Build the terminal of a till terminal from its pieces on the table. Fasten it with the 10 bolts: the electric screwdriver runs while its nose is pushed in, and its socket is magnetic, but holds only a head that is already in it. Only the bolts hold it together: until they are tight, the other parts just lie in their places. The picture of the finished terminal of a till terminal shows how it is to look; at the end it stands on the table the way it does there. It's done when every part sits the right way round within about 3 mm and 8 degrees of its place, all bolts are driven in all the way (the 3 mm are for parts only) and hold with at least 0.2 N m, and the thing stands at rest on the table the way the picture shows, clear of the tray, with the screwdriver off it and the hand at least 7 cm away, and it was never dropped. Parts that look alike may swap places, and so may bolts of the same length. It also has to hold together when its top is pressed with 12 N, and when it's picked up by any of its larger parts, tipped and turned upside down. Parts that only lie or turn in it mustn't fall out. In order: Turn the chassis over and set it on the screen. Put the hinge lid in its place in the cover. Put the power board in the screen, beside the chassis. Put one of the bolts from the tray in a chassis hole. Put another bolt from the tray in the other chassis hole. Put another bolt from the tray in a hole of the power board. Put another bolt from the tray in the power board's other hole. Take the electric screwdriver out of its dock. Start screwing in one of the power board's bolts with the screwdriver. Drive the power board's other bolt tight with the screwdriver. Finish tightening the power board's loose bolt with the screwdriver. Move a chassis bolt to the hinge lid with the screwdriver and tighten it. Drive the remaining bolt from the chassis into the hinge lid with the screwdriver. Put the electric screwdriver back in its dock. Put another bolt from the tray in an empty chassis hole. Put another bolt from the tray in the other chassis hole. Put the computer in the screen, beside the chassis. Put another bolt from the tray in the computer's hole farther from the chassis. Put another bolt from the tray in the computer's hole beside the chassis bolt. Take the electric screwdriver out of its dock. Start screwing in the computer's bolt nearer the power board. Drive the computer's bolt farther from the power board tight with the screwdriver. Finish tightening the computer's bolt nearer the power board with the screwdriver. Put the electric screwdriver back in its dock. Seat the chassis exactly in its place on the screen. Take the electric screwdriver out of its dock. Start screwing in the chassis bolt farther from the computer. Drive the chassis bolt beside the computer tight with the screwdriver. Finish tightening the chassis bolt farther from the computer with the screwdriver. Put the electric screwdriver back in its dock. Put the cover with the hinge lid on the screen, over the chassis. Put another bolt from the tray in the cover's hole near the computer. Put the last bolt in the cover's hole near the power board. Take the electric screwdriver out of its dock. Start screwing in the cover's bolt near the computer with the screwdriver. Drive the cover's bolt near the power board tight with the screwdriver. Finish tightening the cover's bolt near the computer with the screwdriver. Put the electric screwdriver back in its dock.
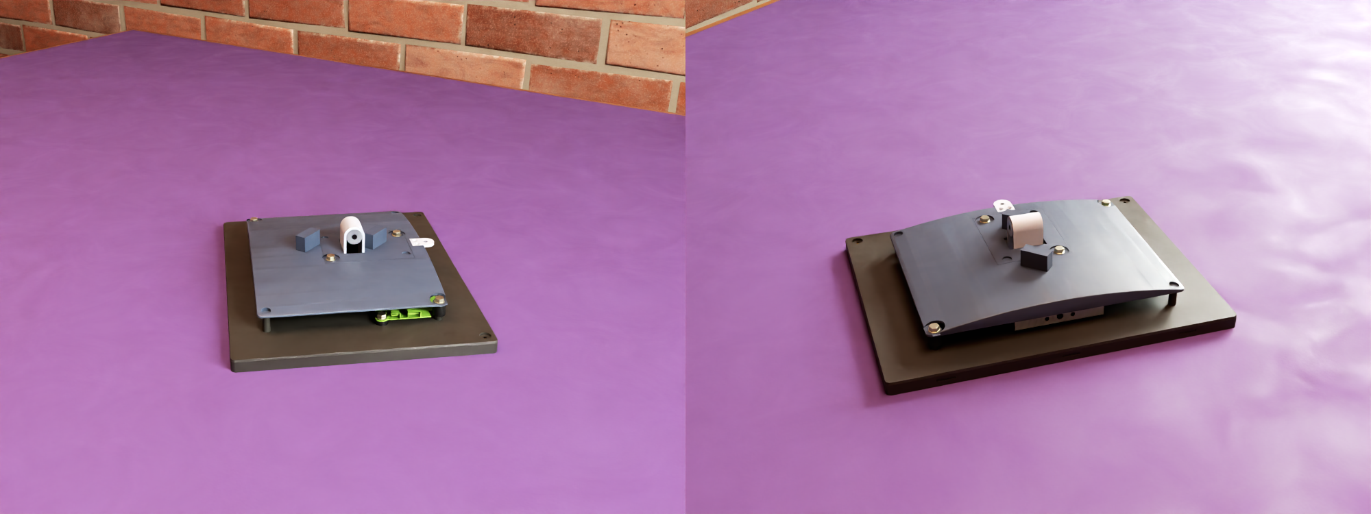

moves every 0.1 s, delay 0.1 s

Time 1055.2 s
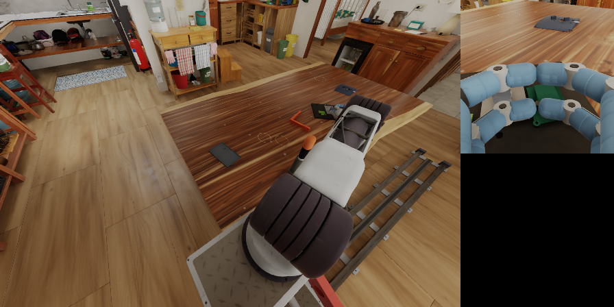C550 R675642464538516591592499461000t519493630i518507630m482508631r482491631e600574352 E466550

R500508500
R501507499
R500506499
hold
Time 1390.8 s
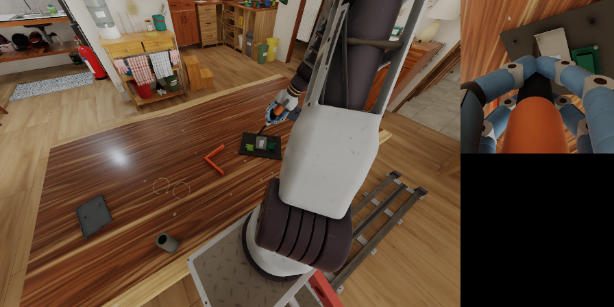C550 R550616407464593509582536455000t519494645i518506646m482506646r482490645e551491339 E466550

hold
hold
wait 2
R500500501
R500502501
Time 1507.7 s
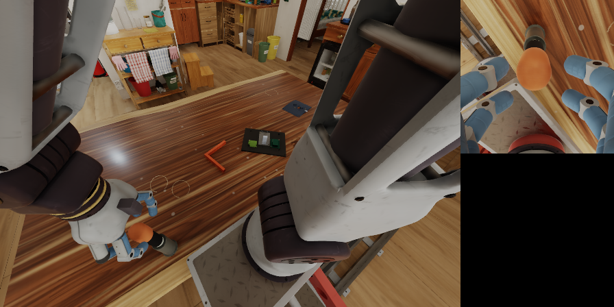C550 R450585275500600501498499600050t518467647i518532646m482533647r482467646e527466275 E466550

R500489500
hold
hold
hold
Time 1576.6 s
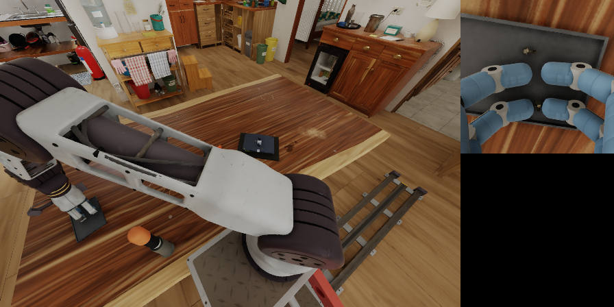C550 R357653306494599488420503559007t518489631i518511630m482512631r482488630e432531297 E466550

R500500500502498498500
hold
hold
hold
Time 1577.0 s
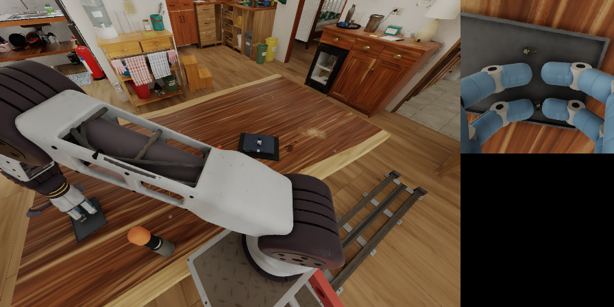C550 R357653306496599490419503558007t518489631i518511630m482512631r482488630e431532297 E466550

hold
hold
hold
hold
R500501500
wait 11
Rt500503500i500498500m500497500r500502500
Rt500506500i500495500m500495500r500505500
Rm500495500
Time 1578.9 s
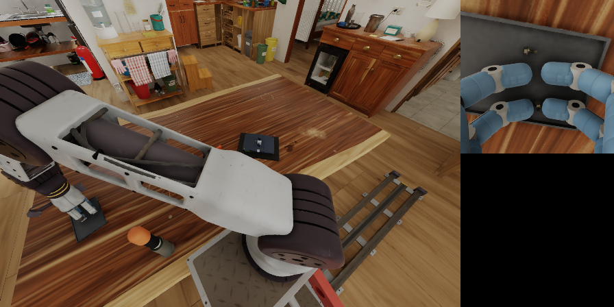C550 R357654306496599490419503558005t518490631i518511631m482511631r482489630e431532297 E466550

Rt500505500i500495500m500495500r500505500
Rt500500499i500499499m500498498r500502499
Rt500500498i500498498m500496497r500503498
Rr500503497
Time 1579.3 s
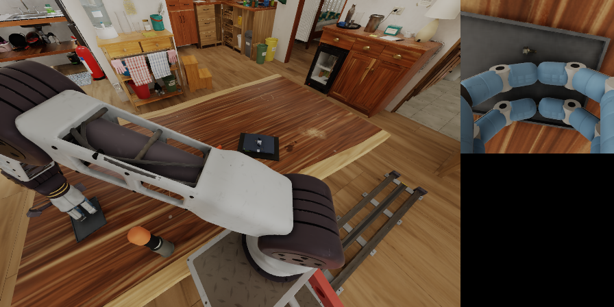C550 R357653306496599490419503558000t518494631i518507631m482508632r482491631e431532297 E466550

hold
Ri500498499
hold
hold
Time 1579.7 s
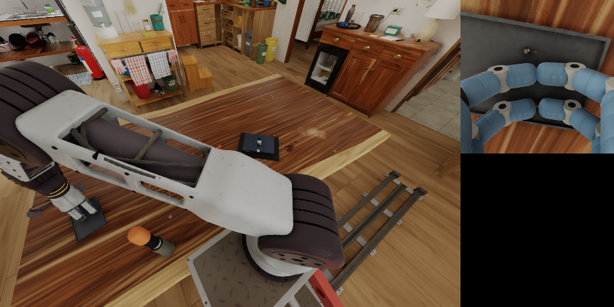C550 R357654306496599490419503558000t518493630i518507630m482508631r482491631e431532297 E466550

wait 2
R500497499
R500495499
R500493500
R500495501
hold
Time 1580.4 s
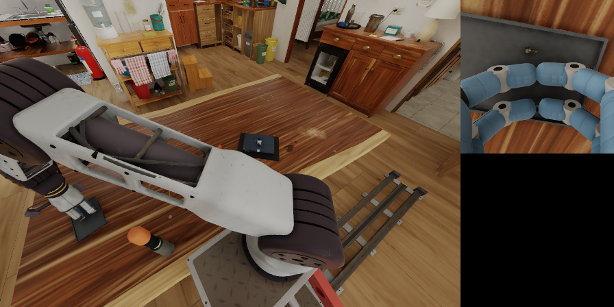C550 R357652306496599490419503558000t518493630i518507630m482508631r482491631e432531296 E466550

hold
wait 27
R500498500
R500493500
R501485500
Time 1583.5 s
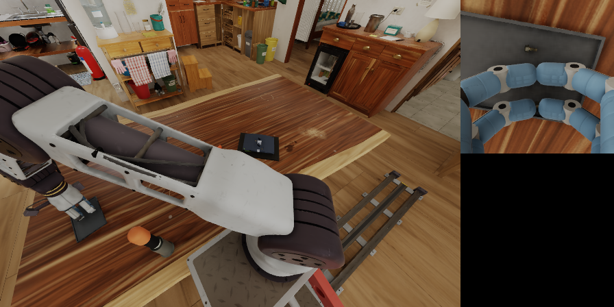C550 R357651306496599490419503558000t518493630i518507630m482508631r482491631e432531296 E466550

R502474502
R505467504499501499500
R514466507498502498500
R524471511497503498500
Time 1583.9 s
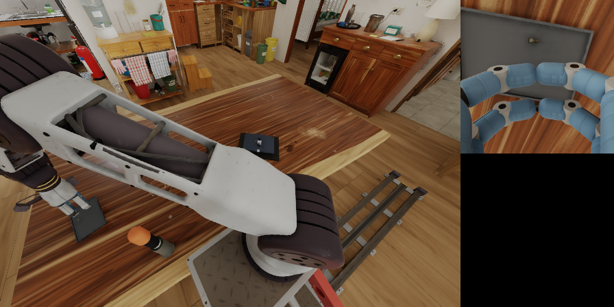C550 R358640307497599489419504559000t518493630i518507630m482508631r482491631e437521297 E466550

R532478515496505497500
R535486518495506496500
R536492520494506496500
R536496521493506497500
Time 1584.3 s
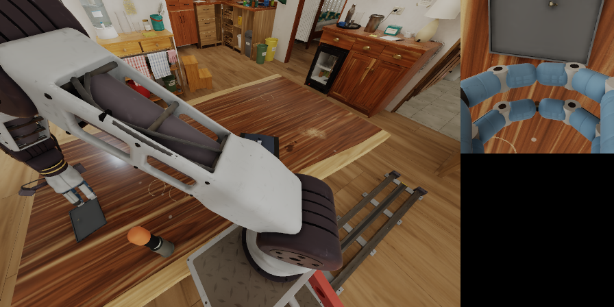C550 R372631314500599483424511564000t518493630i518507630m482508631r482491631e445511303 E466550

R536499521493507498500
R537500521493507498500
R537500521493506499500
R537500522493506499500
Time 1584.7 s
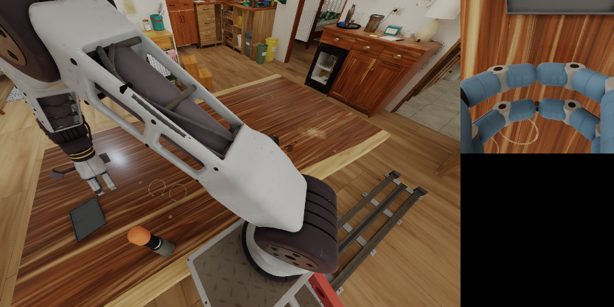C550 R387631322500596473431519569000t518493630i518507630m482508631r482491631e452506311 E466550

R537498522492507500500
R536499521492507500500
R536499520493506501500
R537500520493506501500
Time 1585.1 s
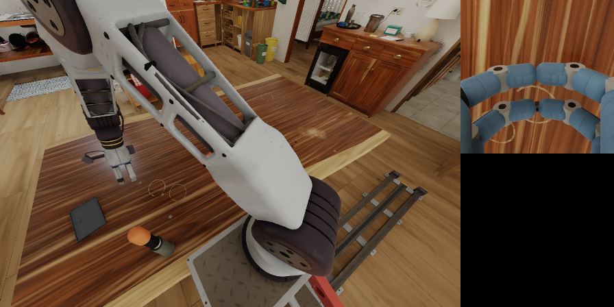C550 R403630331496593463437527573000t518493630i518507630m482508631r482491631e460503320 E466550

R538500520493507502500
R538499521493507502500
R538498521493507503500
R537499521493507504500
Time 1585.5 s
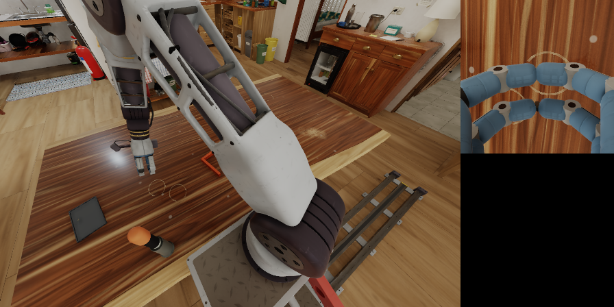C550 R418630339489588454444532576000t518493630i518507630m482508631r482491631e470501329 E466550

R538499520493507504500
R538498521494507505500
R538498521494508505500
R538498520494508506500
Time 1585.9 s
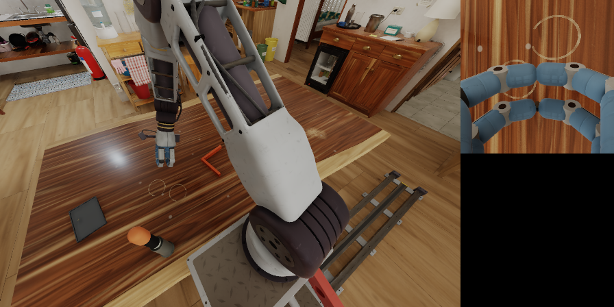C550 R434629347478582448450536578000t518493630i518507630m482508631r482491631e482500338 E466550

R539498520495508506500
R539497519496507506500
R539497519496507507500
R538497520496508508500
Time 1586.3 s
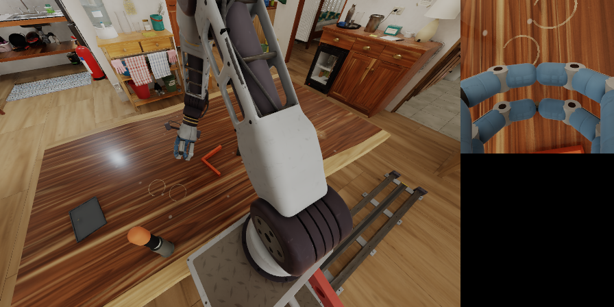C550 R450628355465576446455537581000t518493630i518507630m482508631r482491630e495500346 E466550

R538498521496509508500
R538500521497509508500
R540502520498508508500
R541501519498508508500
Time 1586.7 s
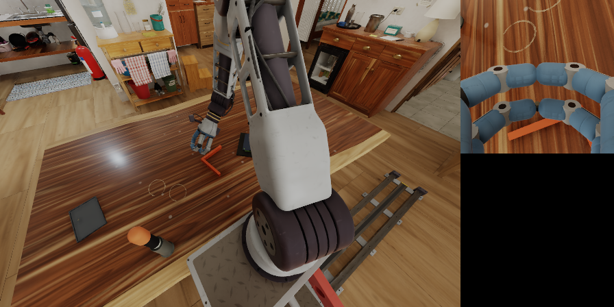C550 R465627364449568447461536585000t518493630i518507630m482508631r482491630e510502353 E466550

R540500519499509508500
R539499519499509509500
R539499519500509509500
R540500520501510509500
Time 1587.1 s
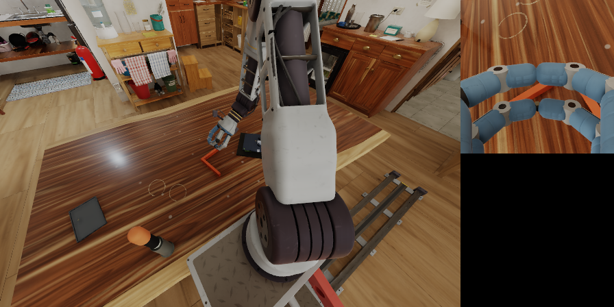C550 R482626372434560454468533589000t518493630i518507630m482508631r482491630e527506358 E466550

R542500519501510509500
R542500519502510509500
R541501519502510509500
R540502518503510509500
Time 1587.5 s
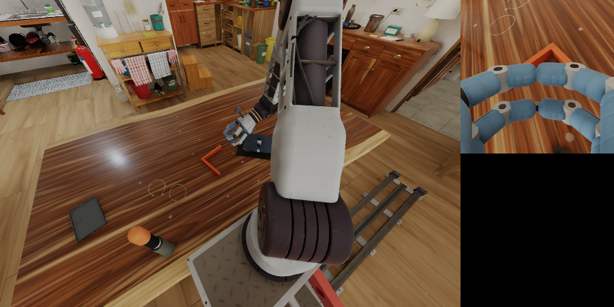C550 R499626380421551466477527593000t518493630i518507630m482508631r482491630e543511360 E466550

R540502518504510509500
R540500518504511508500
R539499518504511508500
R539497518505512508500
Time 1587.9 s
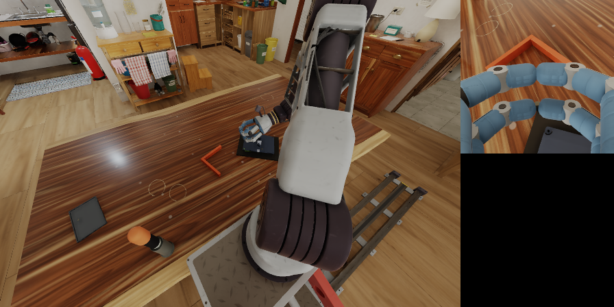C550 R515626388411542481489521597000t518493630i518507630m482508631r482491630e559516360 E466550

R539498518506512508500
R539498517506512508500
R539500516506511507500
R539501515506511506500
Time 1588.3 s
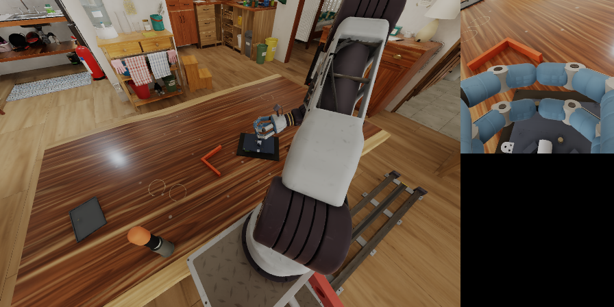C550 R531625396405532500504512599000t518493630i518507630m482508631r482491630e572522357 E466550

R539502516505509505500
R538505517504507504500
R536511517503504502500
R532516515502502501500
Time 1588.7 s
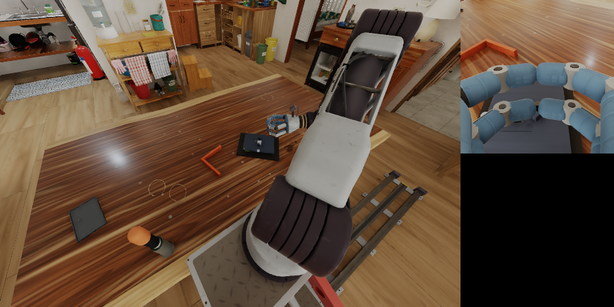C550 R547626403404525513515506599000t518493630i518507630m482508631r482491630e582530356 E466550

R522520510
R511521505
R503517502
R501510500
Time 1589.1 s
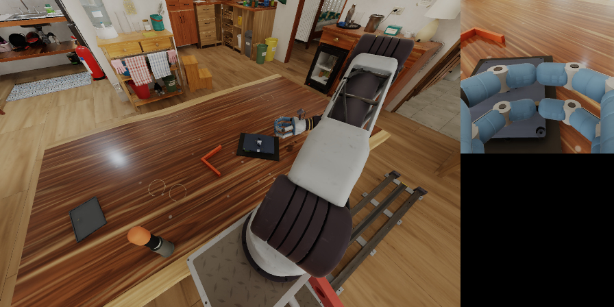C550 R555633407404524513515505599000t518493630i518507630m482508631r482491630e586539357 E466550

R500504500
hold
hold
hold
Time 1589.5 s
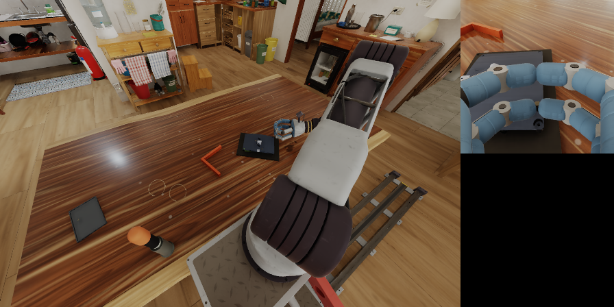C550 R555636407404525514515505599000t518493630i518507630m482508631r482491630e587541357 E466550

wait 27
R501500500
R501500500501499501500
hold
R500500500
hold
